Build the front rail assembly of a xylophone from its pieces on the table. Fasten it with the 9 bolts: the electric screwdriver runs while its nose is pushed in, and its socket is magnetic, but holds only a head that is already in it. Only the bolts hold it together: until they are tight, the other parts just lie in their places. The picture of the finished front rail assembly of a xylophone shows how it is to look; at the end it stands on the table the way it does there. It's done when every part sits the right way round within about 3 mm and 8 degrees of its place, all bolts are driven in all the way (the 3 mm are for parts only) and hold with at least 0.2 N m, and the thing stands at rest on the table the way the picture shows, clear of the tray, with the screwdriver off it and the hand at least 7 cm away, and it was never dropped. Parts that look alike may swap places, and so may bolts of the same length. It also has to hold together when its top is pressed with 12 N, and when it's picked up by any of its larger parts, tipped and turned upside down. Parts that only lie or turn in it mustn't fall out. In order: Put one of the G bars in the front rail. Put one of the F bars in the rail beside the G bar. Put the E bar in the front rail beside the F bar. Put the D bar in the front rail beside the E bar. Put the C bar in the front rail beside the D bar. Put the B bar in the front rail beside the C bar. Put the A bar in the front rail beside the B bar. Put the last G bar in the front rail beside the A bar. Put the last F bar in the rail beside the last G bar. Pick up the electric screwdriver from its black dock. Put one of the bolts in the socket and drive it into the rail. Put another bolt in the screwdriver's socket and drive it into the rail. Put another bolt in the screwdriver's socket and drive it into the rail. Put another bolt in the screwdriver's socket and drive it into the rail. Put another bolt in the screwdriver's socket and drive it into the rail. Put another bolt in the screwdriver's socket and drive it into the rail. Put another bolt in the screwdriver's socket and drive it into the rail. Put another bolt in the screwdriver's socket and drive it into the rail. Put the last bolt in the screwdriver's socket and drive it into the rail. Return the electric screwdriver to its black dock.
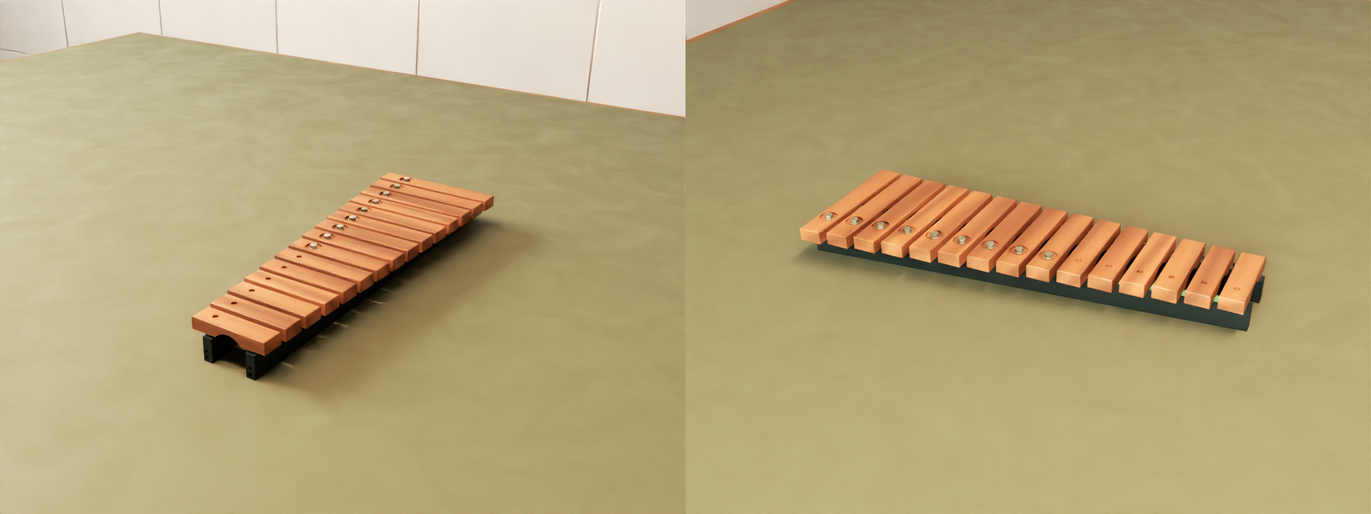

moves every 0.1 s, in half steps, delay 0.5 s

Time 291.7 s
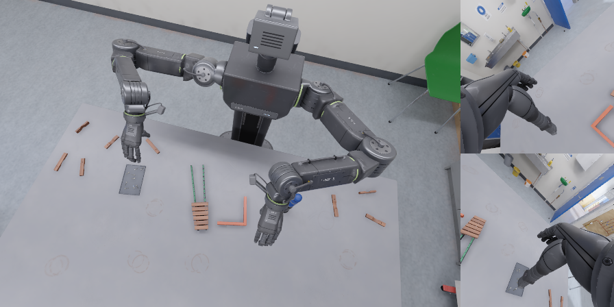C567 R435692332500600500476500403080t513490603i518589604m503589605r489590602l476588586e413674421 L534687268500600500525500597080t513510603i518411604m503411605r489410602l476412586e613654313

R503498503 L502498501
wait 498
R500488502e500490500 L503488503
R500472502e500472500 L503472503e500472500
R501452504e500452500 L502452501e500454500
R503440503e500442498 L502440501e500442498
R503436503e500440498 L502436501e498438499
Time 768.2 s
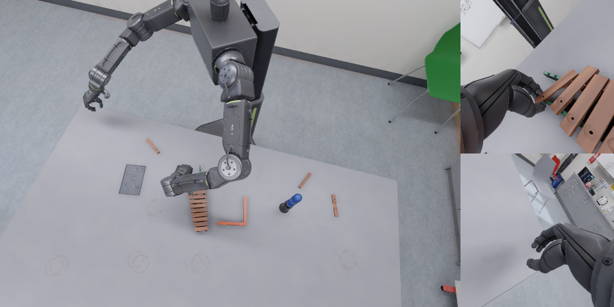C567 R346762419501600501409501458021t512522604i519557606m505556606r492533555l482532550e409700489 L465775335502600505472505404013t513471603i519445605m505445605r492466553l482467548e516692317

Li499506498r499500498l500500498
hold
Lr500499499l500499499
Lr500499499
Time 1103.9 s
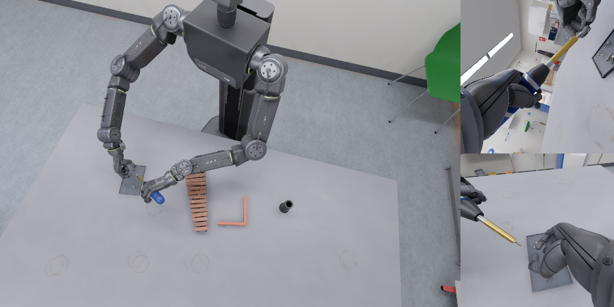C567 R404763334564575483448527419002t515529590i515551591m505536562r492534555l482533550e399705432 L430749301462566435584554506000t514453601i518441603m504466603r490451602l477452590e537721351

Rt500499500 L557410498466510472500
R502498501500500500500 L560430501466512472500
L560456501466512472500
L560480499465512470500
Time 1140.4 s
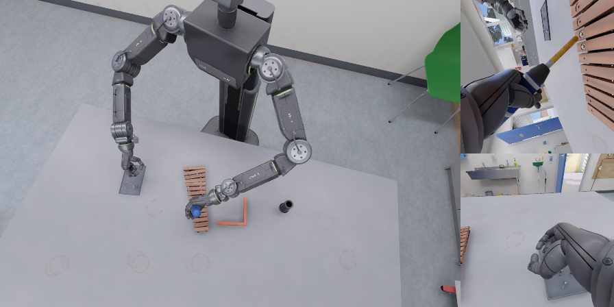C567 R414759333559575469447507415004t515527590i515551591m505536562r492534555l482533550e398708440 L475751284463552423592512464000t514453601i518441604m504466602r490451602l476452590e574700338

Li500503500
Lm501505498
hold
hold
Lm501506496l500499500
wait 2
Lm501505498l500501500
hold
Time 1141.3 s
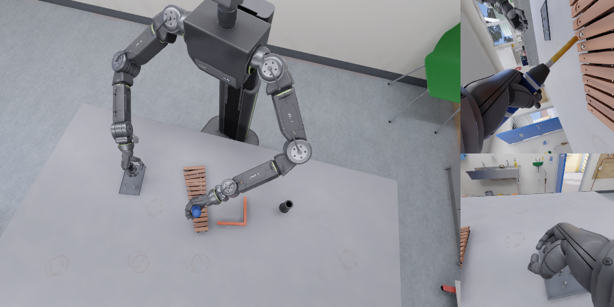C567 R413759333559575469447507415004t515527590i515551591m505536562r492534555l482533550e398708440 L475751284463552423592512464000t514453601i518441604m504466602r490451602l477452590e574700338

hold
Lm501506496
Ll500499500
hold
Lm501505498
L501494504l500501500
R502502508502494508500 L502484500
R502506516504484517500 L503468497m501506496
R502510522506476525500 L494448501503496503500l500499500
R500512525507472529500 L482434517508492508500
R500512525507470529500 L462430539516488514500m501505498
R501512527508470531500 L450432556521484517500l501501500e480468480
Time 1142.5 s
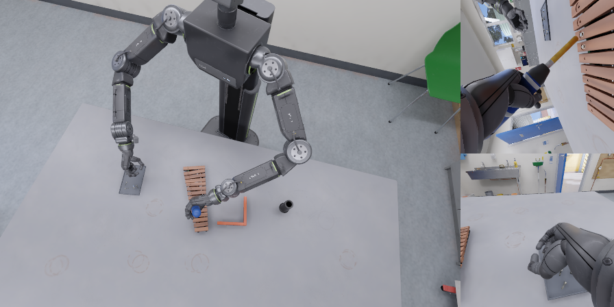C567 R414759333559575469447506415004t515527590i515551591m505536562r492534555l482533550e398708440 L475751284463552423592512464000t514453601i518441604m504466603r490451602l477452591e574700338

R501514529508470531500 L441438567524480521500
R501516529508470531500 L439440569524478521500m501506497e465496486
R503516528510470530500 L437444570524478521500m501506496
R503514528510470530500 L437444570524480523500e454512489
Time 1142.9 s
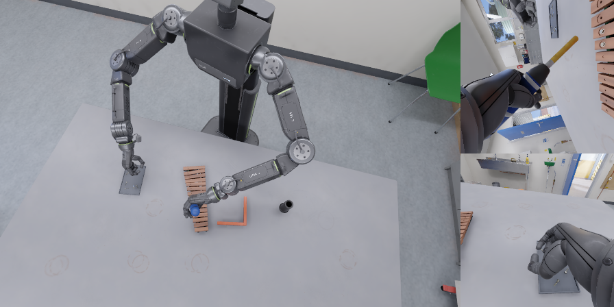C567 R413761336551584479459503409004t515527590i515551591m505536562r492534555l482533550e397706440 L473743285464553423593516467000t514453601i518441604m504466602r490451602l476452591e575694335

R503514526510468530500 L437444570522480523500
R501514527508468531500 L438444574522478523500m501505498
R501516527508470531500 L439442576524478521500
R503516526508470531500 L440442573524478521500e428522500
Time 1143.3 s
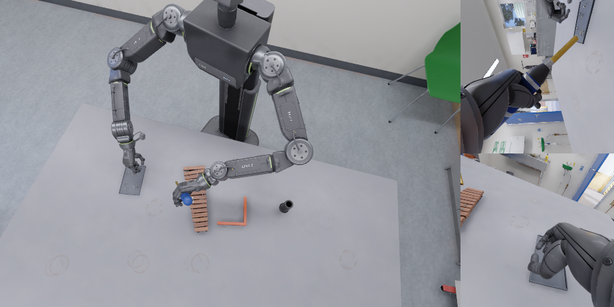C567 R413764341539592490473501404004t515527590i515551591m505536562r492534555l482533550e395703440 L465734294466558426593529479000t514453601i518441604m504466603r490451602l477453591e572691333

R505516526507470529500 L445446566521482519500m501506496l499500500
R504514524507472527500 L452454554517484516500
R503510518505480519500 L470466535511490512500l499499500
R502504510 L486480518506494507500m501505498
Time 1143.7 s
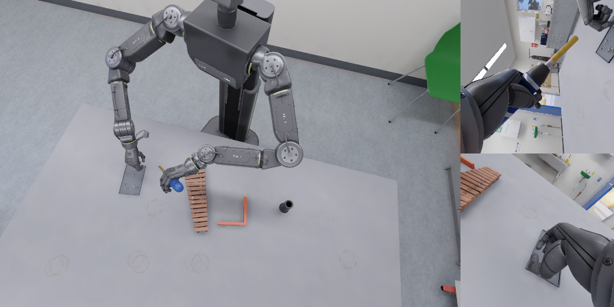C567 R413767345522597501491503400004t515527590i515551591m505536562r492534555l482533550e394702439 L454725305467564431590543496000t514453601i518441604m504466602r490451602l477453591e564694331

Ll501500500
hold
Lm501506497
Lm501506496
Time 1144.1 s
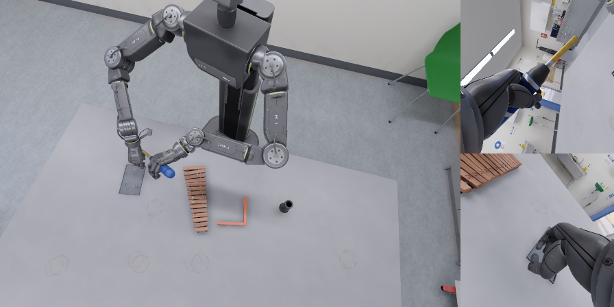C567 R412770350502600508510508401004t515527590i515551591m505536562r492534555l482533550e394701439 L443715317467569436584553514000t514453601i518441604m504467602r490451602l476453591e552698332

hold
hold
hold
R502498501500500502500 Lm501505498
hold
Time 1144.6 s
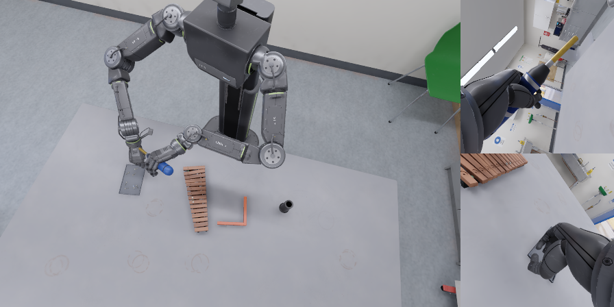C567 R412771351499600509512509401004t515527590i515551591m505536562r492534555l482533550e393700439 L441714319466569436582555516000t514453601i518441604m504466603r490451602l477452591e549699332

B500499501
R502498501500500500500 Lm501506497 B501492506
Lm501506496 B503481516
L497498505 B506468527
B509456535
B511447542
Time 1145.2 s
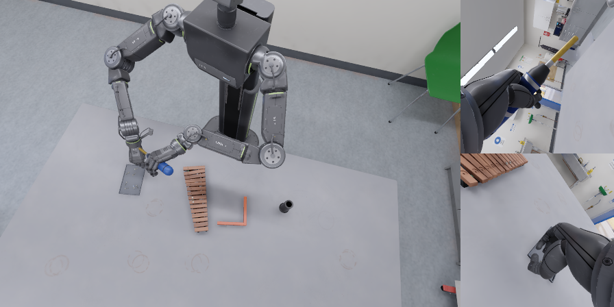C567 R412771351499600509512509401004t515527590i515551591m505536562r492534555l482533550e394700439 L441714319466569436582555516000t514453601i518442604m504466603r490451602l477452591e549699332

Lm501505498 B511443546
B512441548
B512442548
R502498501 Li500502500m501506497 B511446545
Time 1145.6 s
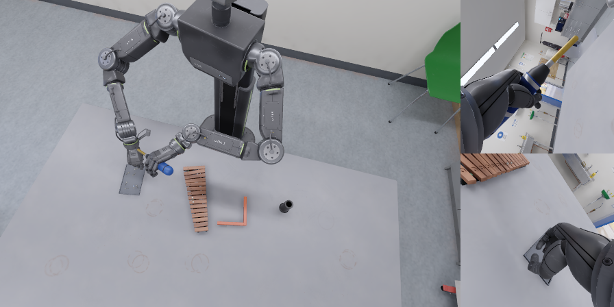C567 R409770348498600509518509402004t515527590i515551591m505536562r492534555l482533550e387700436 L440714318470569434581555521000t514453601i518442604m504466602r490451602l477452591e547699337

Lm501506496 B509453538
B507463530
B505475520
Lm501505497 B502488510
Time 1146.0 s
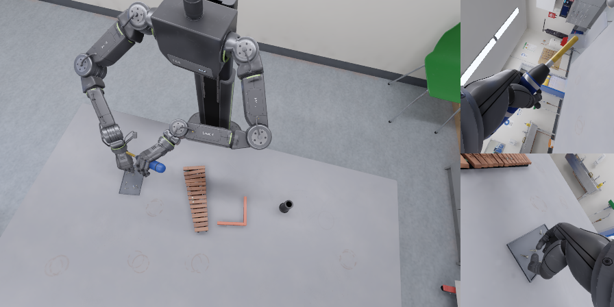C567 R398771344497600509531509405004t515527590i515551591m505536562r492534555l482533550e366700428 L433714318479569431578555531000t514453601i518442604m503466603r490451602l477452591e538699350

hold
hold
hold
hold
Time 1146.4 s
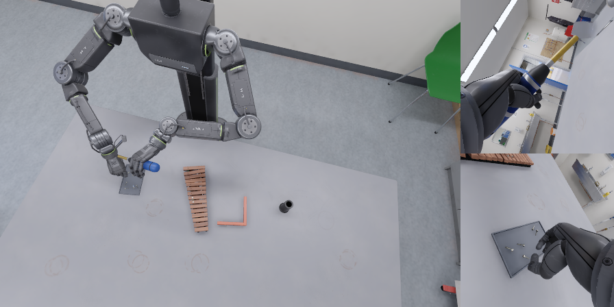C567 R391771338497600508541509409004t515527590i515551591m505536562r492534555l482533550e349700418 L429714316487569429574554540000t514453601i518441604m504466602r490451602l477452591e529699361

hold
Lm501504498
hold
hold
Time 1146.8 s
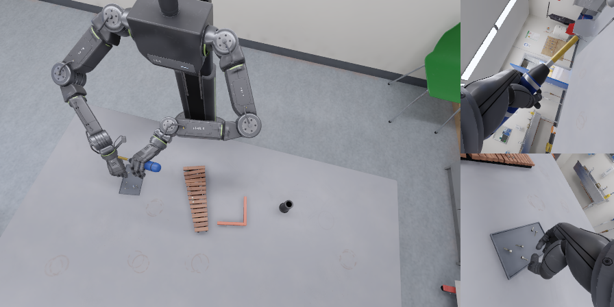C567 R392771338496600508542509410004t515527590i515551591m505536562r492534555l482533550e347700416 L430714316487569429573555540000t514453601i518441604m504466602r490451602l477452591e528699362

Ll499500500
hold
hold
hold
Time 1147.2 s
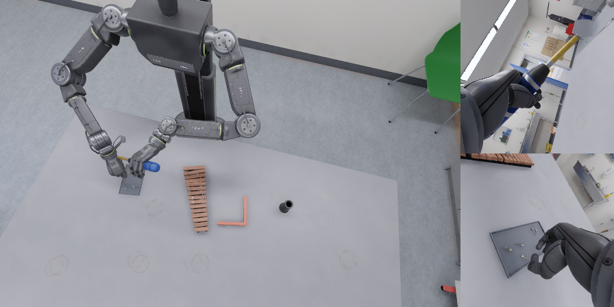C567 R391771338496600508542509410004t515527590i515551591m505536562r492534555l482533550e347700416 L429714316488569429574555540000t514453601i518441604m504466602r490451602l477452591e528699362

Ll501500500
hold
hold
hold
hold
hold
hold
hold
hold
hold
Lm501504498
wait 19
R500512502
R501530504
R501548504500498500500
R499556504
R499550502
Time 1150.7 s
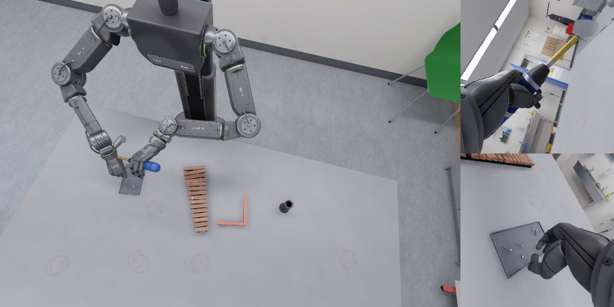C567 R391771338496600508542509410004t515527590i515551591m505536562r492534555l482533550e347700416 L429714316488569429573555540000t514453601i518441604m504466603r490451602l477452591e528699362

R499538502
R499522504
hold
R499504504
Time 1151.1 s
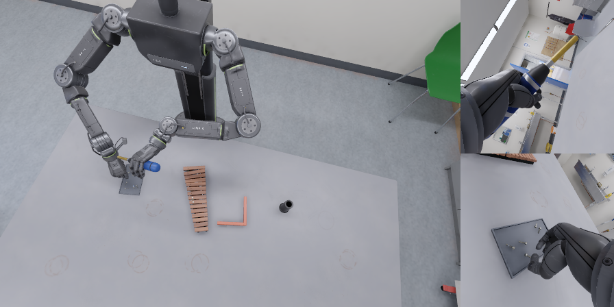C567 R391776338496600508542509410004t515527590i515551591m505536562r492534555l482533550e348702416 L429714316488569429573555540000t514453601i518441604m504466603r490451602l477452591e528699362

Ri500501501
R501504504500500500500t500501500
Rt500504499i500498500m500500499r500500499
Rt500506498i500496499m500500497r500500498l500500498
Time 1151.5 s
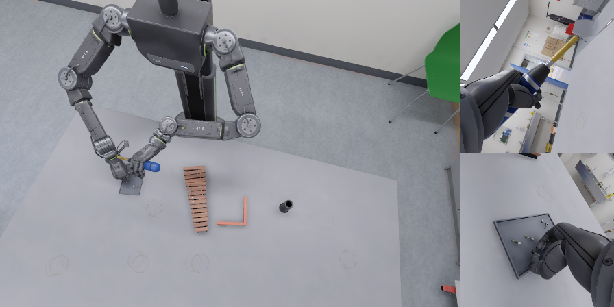C567 R391782338496600508543509410003t515527590i515551591m505536562r492534555l482533550e351705415 L429714316487569429573555540000t514453601i518441604m504466603r490451602l477452591e528699362

Rt500507497i501494498r500500497l501500498
R499502504t500504498i500497499m500500497
Rt500504498i500496499m500500497r500500498l501500498
Ri500497500r500500498l500500498
Rt500504499m500500497r500500498
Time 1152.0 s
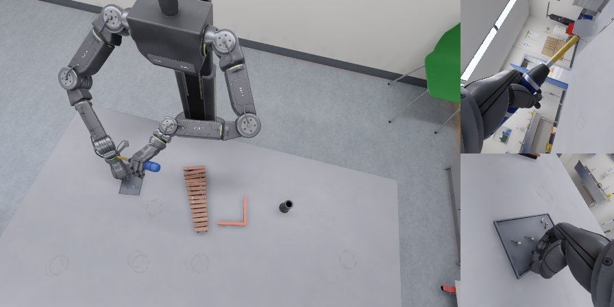C567 R391783338497600508543508410001t515529590i515550590m505536562r492534555l482533550e351705416 L429714316488569429573555540000t514453601i518441604m504466603r490451602l477452591e528699362

Ri501496499r499500498l500500498
Ri500497499m500500498r499500498
Rt500502500i500498500m500500498r500500498l500500498
Rt500501500i500499500m500501498r500501498l500501498 Li501503499
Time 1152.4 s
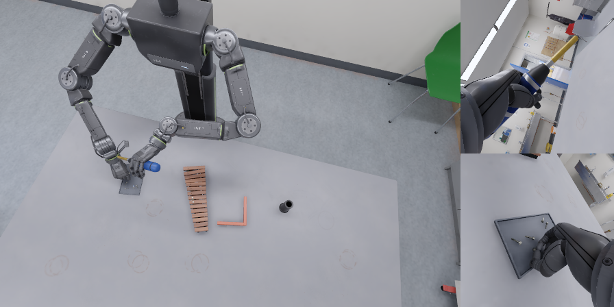C567 R391783338497600508543508410000t515534588i516546589m505536558r492534552l483533548e351705416 L429714316487569429573555540000t514453601i518441604m504466603r490451602l477452591e528699362

Rt500500501i500500501m500501499r500501499l500501499
Rt500499501m500500501r500502500l500501501 Lm501504499
Ri500501501m500500503r500501502l500500502 Li500502500
Rm500499504r500500503l500500503 Lm501504498
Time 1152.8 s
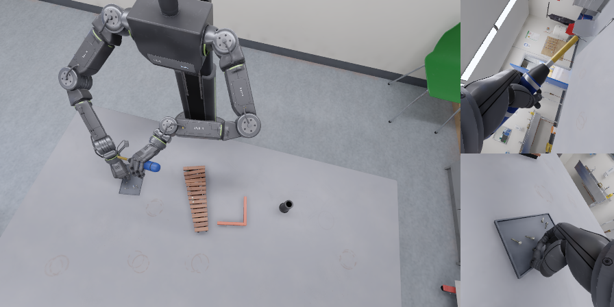C567 R391783338497600508543508410000t515534588i516546589m505537555r492534550l482533545e351705416 L429714316487569429573555540000t514453601i518441604m504466603r490451602l477452591e528699362

Rm500500504r500499503 Lm501506496
Ri499501502m500500503r500499503l500499502
Rt500499501m500500503
Rr500500502l500499502 Lm500505498
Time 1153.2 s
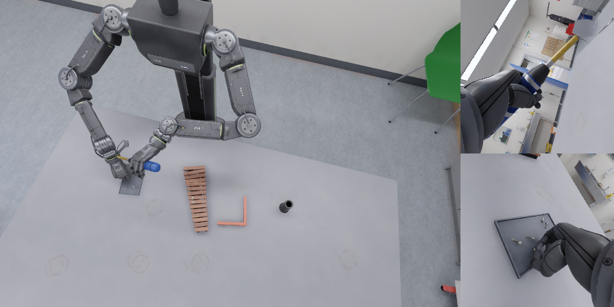C567 R391783338497600508543508410000t515533589i516546590m505537554r492535549l482534544e351705416 L429714316487569429573555540000t514453601i518442603m503465604r490451602l477452591e528699362

Ri500502501m500500502
Rt500501500i500501501
Rt500503498i500498500m500500499r500500499l501501499 Lm500506497l501501500
Rm500500497r500500498l501501498
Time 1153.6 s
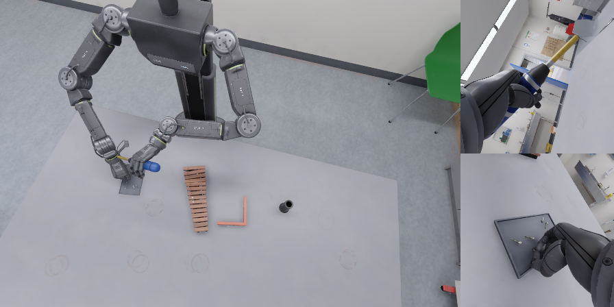C567 R391783338497600508543508410000t515533590i516546590m505537559r492534552l482533547e351705416 L429714316487569429573555540000t514453601i518441604m504466603r490451602l477452591e528699362

Lm500506496
R499502502m500500497r500500498l500500498
Rr500500498l500500498
Rm500500498
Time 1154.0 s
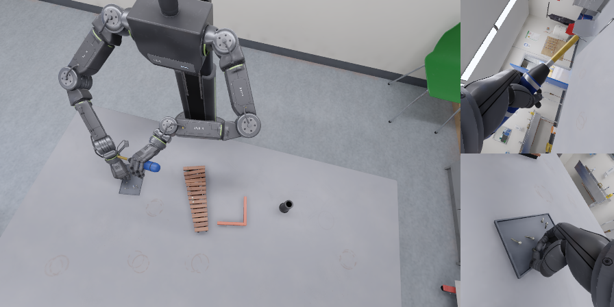C567 R391783338497600508543508410000t515533590i516546590m505536561r492534554l482533549e351705416 L429714316487569429573555540000t515453601i518441604m504465604r490451602l477452591e528699362

Rm500501498r500501498 Lm500505498
Rl500501499
hold
Lm500506497
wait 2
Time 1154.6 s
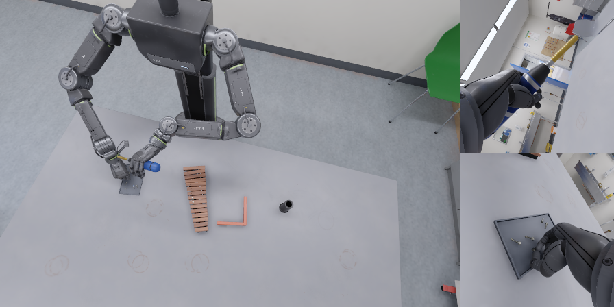C567 R391783338497600508543508410000t515533590i516545590m506537556r492534550l482534545e351705416 L429714316487569429573555540000t514453601i518441604m504466603r490451602l478453591e528699362

hold
hold
Lm501506496l499500500
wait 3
Lm501505498
hold
R499500502501500498500t500502500
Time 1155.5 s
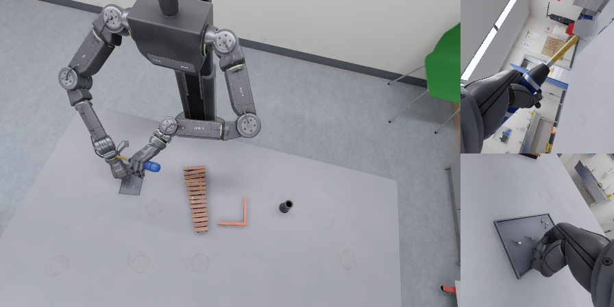C567 R391783338497600508543508410000t515533589i516545590m506538555r492535549l482535545e351705416 L429714316487569429573555540000t514453601i518441604m504466603r490451602l477452591e528699362

R497498503506500490500
R495498503510502481500
R494496501512502476500t500503499i500498499 Lm501506496l501500500
R496494501512504474500
R496492501512504474500
R498488500513504472500 L501508504m501505498
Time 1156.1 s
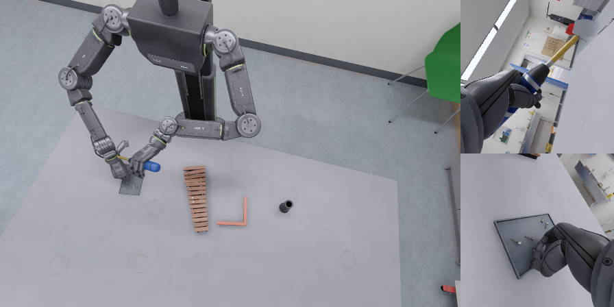C567 R391783338498600508543508410000t515533590i516545590m506538555r492535549l482535545e351705416 L429714316487569429573555540000t514453601i518441604m504466603r490451602l477452591e528699362

R498480500514502467500 L501528506
R496474499516506465500 L501556506
R494470501515512463500 L501584504m501506497
R493470504514522467500i501497499 L500606502m501506496e491546529
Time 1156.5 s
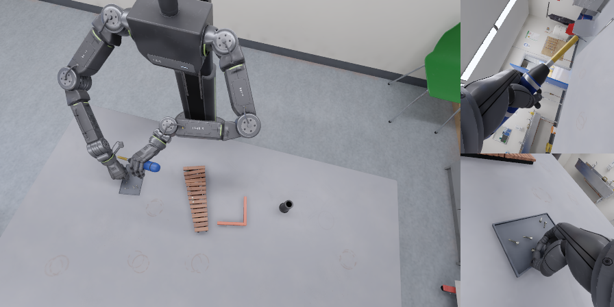C567 R390782338511598515543509410000t515534590i516545590m506538555r492535549l482535545e351705415 L429714316488569429573555540000t514453601i518441604m504466602r490451602l477452591e528699362

R491470506513530472500 L500618502
R490470509511536479500 L501612504
R490472511512538482500 L501594504m501505497e486538526
R490472511511540485500t501502499 L503566503
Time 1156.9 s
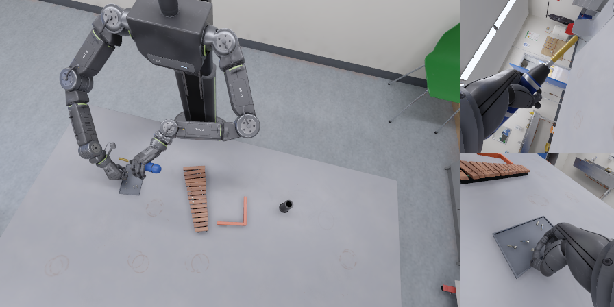C567 R390779338530592523542509410000t515534590i516545590m506538555r492535549l482535545e352706415 L429720317488569429573555540000t514453601i518441604m503466603r490451602l477452591e527701363

R488472511509540485500e470480526 L501534504
R489474513509542487500
R491474515509542487500
R491476515510542489500 Lm501504498
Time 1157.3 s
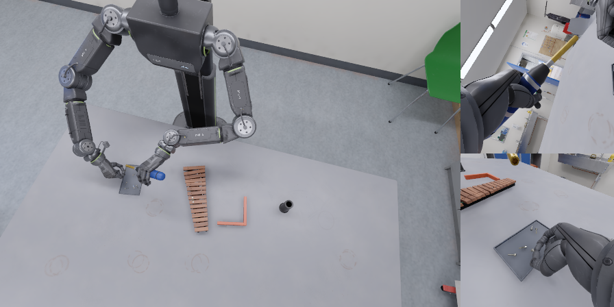C567 R389774339549584523527511404000t515534590i517545591m506538555r492535549l482535545e350706418 L429740316488569429573555540000t514453601i518441604m504466602r490451602l477452591e526710369

R491476513510540489500 Ll499500500
R492476510510538489500
R494476510508536490500 L502498501
R496482509506528490500
